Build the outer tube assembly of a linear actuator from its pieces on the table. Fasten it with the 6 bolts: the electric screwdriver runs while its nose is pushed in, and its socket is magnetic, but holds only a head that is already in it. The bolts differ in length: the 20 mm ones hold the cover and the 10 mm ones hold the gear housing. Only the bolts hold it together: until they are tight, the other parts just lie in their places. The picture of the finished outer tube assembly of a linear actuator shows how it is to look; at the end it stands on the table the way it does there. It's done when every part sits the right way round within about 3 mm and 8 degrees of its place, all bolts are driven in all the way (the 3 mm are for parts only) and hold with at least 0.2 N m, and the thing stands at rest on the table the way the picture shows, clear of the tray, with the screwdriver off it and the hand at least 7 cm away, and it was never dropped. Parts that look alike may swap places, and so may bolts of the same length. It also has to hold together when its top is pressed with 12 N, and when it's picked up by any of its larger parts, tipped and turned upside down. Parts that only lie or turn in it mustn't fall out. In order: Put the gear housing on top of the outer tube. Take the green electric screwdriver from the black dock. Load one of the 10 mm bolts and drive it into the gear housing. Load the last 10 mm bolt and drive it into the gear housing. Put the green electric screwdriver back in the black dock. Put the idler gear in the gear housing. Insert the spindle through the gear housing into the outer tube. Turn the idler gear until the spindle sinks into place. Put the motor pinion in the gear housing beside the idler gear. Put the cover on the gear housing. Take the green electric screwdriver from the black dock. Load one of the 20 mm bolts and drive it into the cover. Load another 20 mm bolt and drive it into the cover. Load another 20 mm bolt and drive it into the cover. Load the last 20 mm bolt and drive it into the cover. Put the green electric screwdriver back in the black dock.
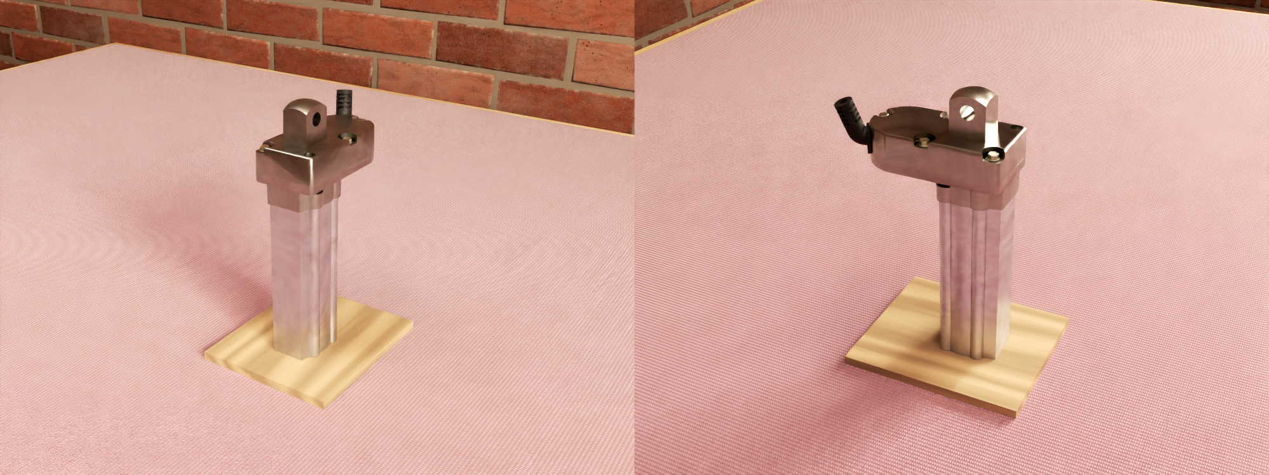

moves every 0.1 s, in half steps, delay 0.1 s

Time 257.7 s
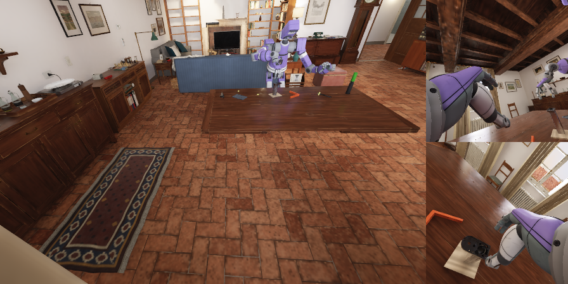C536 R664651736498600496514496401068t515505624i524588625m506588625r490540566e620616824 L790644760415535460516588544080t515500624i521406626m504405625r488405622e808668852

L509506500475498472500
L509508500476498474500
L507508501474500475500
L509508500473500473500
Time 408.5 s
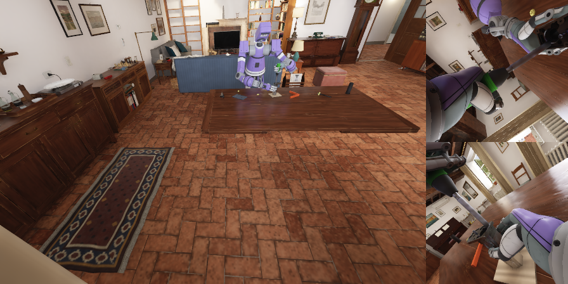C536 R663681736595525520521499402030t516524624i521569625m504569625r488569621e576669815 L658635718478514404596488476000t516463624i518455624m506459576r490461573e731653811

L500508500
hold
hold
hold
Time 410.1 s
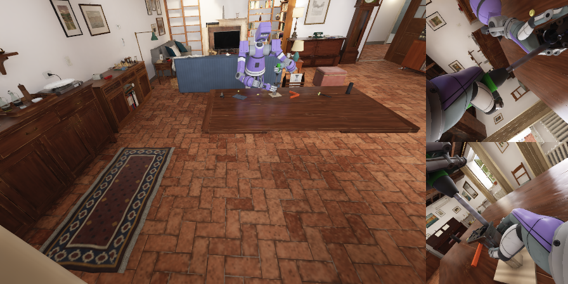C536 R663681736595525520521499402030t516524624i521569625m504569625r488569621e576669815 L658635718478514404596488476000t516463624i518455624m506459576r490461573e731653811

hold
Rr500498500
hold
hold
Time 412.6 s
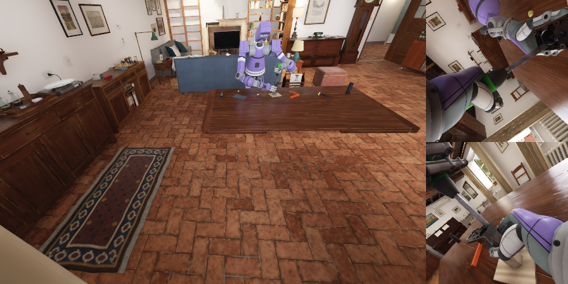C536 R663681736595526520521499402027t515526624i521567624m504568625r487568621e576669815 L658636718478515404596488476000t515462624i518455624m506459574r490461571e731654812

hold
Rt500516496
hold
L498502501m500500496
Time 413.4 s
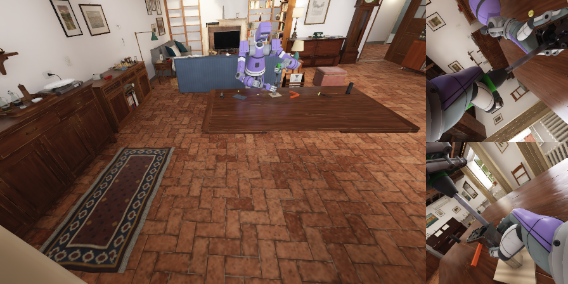C536 R663681736595525520521499402027t515526624i521567624m504568625r487568621e576669816 L658636718478515404596487476000t516462624i518455624m506460574r490461571e739642810

L500456500
L499436498
L499418498
L498410501t506472487
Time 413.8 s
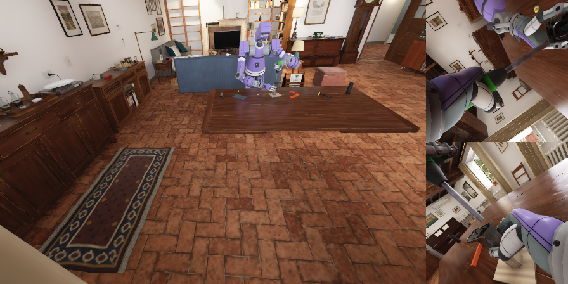C536 R663681736595526520521499402027t515526624i521567624m504568625r487568621e576669816 L658627718478514403596488476000t516462624i518455624m506460574r490461571e739640808

L499414503
L500430500
L502450499
L500476500
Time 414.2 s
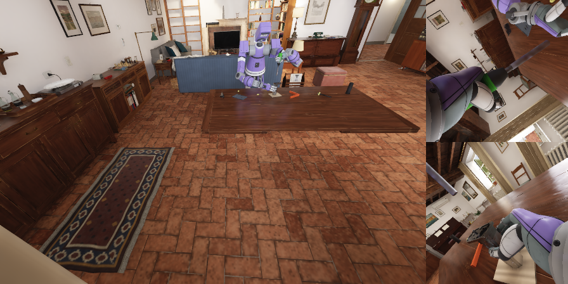C536 R663681736595526520521499402027t515526624i521567624m504568625r487568621e576669816 L658609718478514403596488476000t517462624i518455624m506460574r490461571e738633802

L500490500t505471487
hold
hold
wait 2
Li505524486
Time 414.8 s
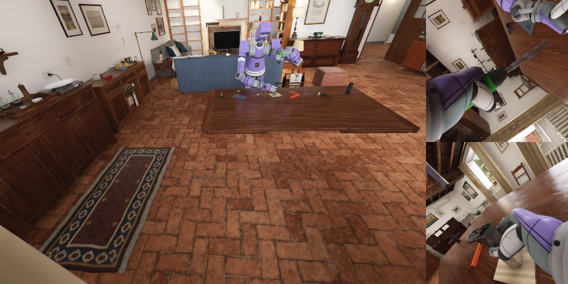C536 R663681736595526520521499402027t515526624i521567624m504568625r487568621e576669816 L658606718478514403596488476000t517462624i518455624m506460574r490461571e737632801

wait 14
Rr501497499
hold
hold
Rr500498499
R500502500
hold
Rr500498500
hold
hold
hold
Rr500497499
hold
hold
hold
hold
hold
hold
hold
hold
hold
hold
hold
Lt506471486
hold
hold
Rt500516496
Lt505471487
hold
hold
hold
hold
hold
hold
hold
hold
hold
hold
Lt504471486
hold
hold
hold
hold
hold
R500504500t500510498i499495499m500498499r500499500
Rt500502500i500499500m500499500r500499500
Rt500499500i500501500m500501500r500501500
Rt500499500i500502500m500502500r500502500
Rt499498500i500502500m500503500r500503500
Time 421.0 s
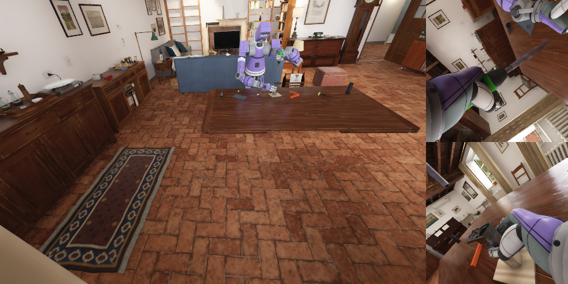C536 R663681736595526520521499402029t516524624i521568625m504568625r487568621e576669816 L658606718478514403596488476000t517461624i518454624m506460574r490461571e737632801

Rt499498500i500503500m500503500r500503500
Rt499492499i500508500m500507500r500508500
Rt499492500m500508500r500509500
Ri500506500
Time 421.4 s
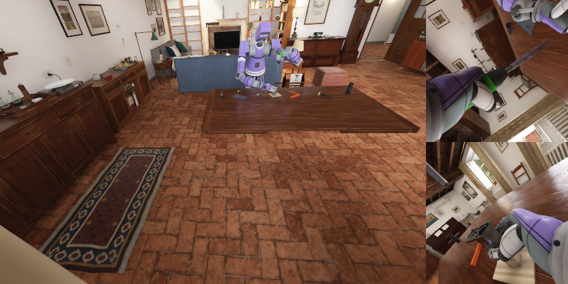C536 R663681736595526520521499402037t515521624i521572625m504573625r487573621e576669816 L658606718478514403596488476000t517461624i518454624m506460574r490461571e737632801

Ri500503501
hold
hold
Rt500496500i500504500m500504500r500504500
Rt500494500i500506500m500506500r500506500
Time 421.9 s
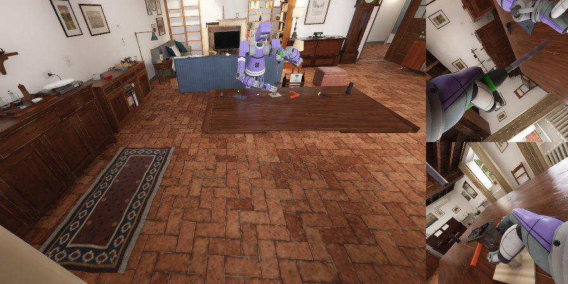C536 R663681736595526520521499402050t515514624i521579626m504579625r487580621e576669816 L658606718478514403596488476000t517461624i518454624m506460574r490461571e737632801

hold
hold
hold
hold
R495498498t501496500i500504500m500504501r500504500
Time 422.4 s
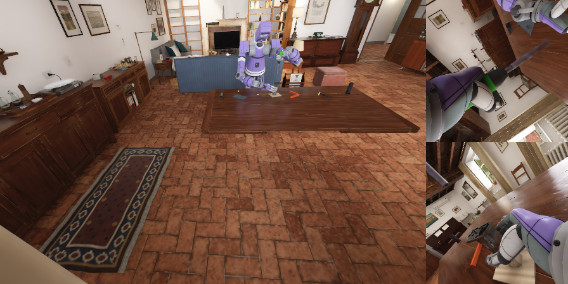C536 R663681736595526520521499402061t514509624i521585626m504585625r487585621e576669816 L658606718478514403596488476000t517461624i518454624m506460574r490461571e737632801

R480494496i500505500
R461488493t500496500m500504500
R443484488
R430480485t500499500r500501500e458488496
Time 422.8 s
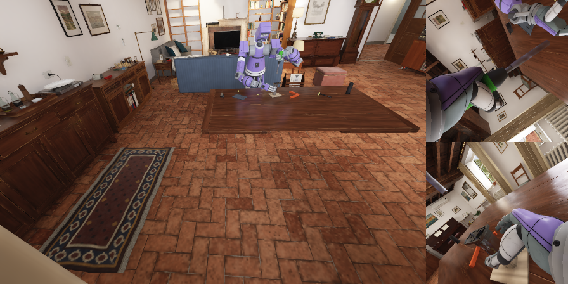C536 R657680735595526520521500402069t515505624i521589626m504589625r487589621e574668816 L658606718478514403596488476000t517461624i518454624m506460574r490461571e737632801

R425478484
R429480486
R446486491
R466492494
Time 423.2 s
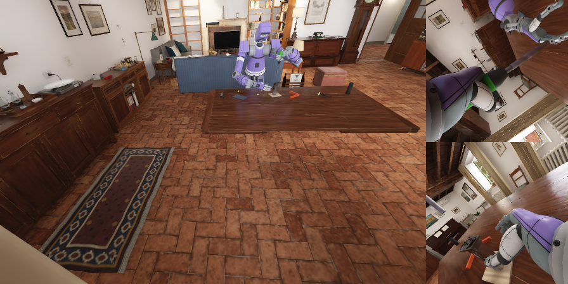C536 R642675732595526520521499402070t515504624i521590626m504590625r487590621e566666815 L658606718478514403596488476000t517461624i518454624m506460574r490461571e737632801

R485496496
hold
hold
hold
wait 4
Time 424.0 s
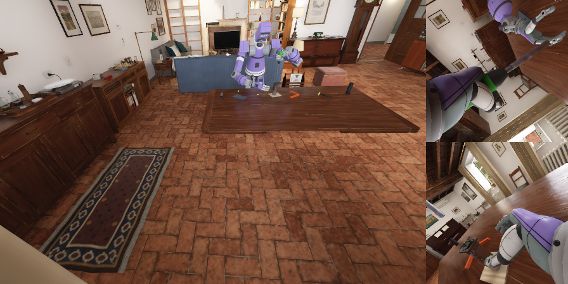C536 R639675731595526520521499402070t515504624i521590626m504590625r487590621e564665815 L658606718478514403596488476000t517461624i518454624m506460574r490461571e737632801

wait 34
Rt500498500i499502500m500494499r500499500
Rt500493500i497508500m500474490r500484497
Rt500488500i496513499m501461472r501458479
Rt500486499i495513498m502463458r502455459
Rm501480465r503469454
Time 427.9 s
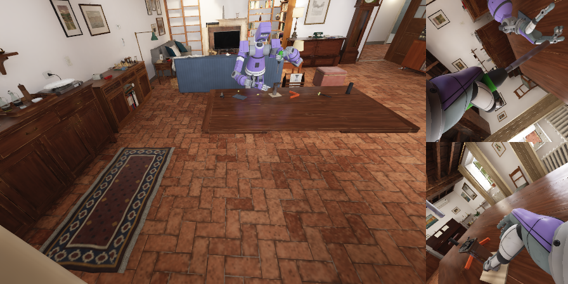C536 R639675731595526520521499402069t515497625i519598626m505564614r487570617e564665815 L658606718478514403596488476000t517461624i518454624m506460574r490461571e737632801

Rm500493479r502490469
Rm501498493
Rm501500495r500500494
Rr500500496
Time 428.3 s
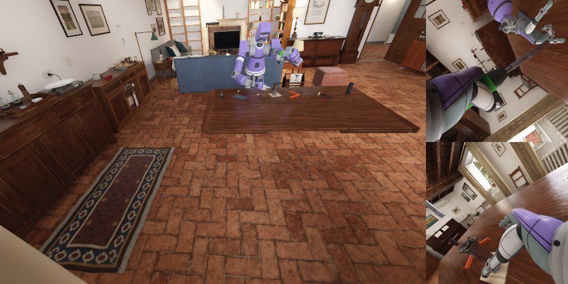C536 R639675731595526520521499402071t515488623i515606624m506543578r490540570e564665815 L658606718478514403596488476000t517461624i518454624m506460574r490461571e737632801

Rm500500497
hold
Rr500500499
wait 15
Lt505472487
hold
hold
hold
hold
hold
hold
hold
hold
hold
hold
hold
R498498501
R488486499
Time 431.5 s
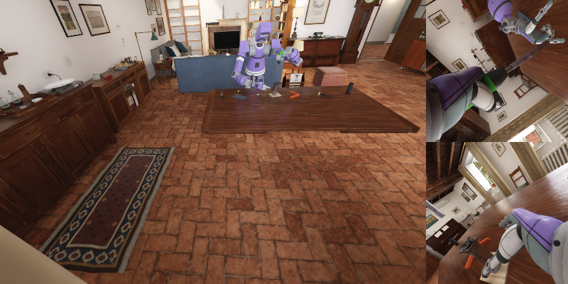C536 R639675731595526520521499402071t515488623i515606624m506543574r490540566e564665815 L658606718478514403596488476000t517461624i518454624m506460574r490461571e737632801

R478470495
R462452492
R454438489
R457444490
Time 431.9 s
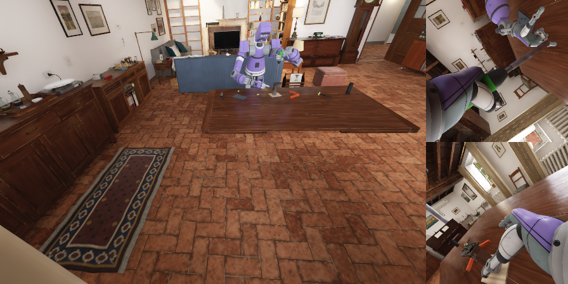C536 R635669730595526520521499402071t515488623i515606624m506543574r490540566e560663814 L658606718478514403596488476000t517461624i518454624m506460574r490461571e737632801

R468456494
R481476498
hold
hold
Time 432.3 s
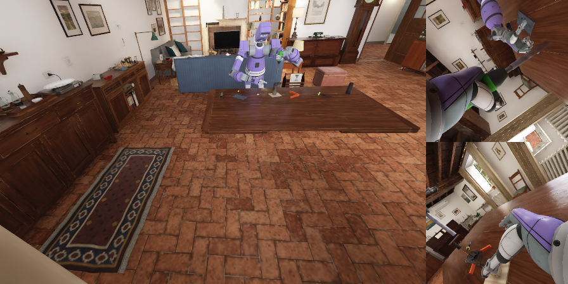C536 R628659728595526520521499402071t515488623i515606624m506543574r490540566e555659813 L658606718478514403596488476000t517461624i518454624m506460574r490461571e737632801

hold
hold
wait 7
R505500502496496504500
R510502506489492510500e496490491
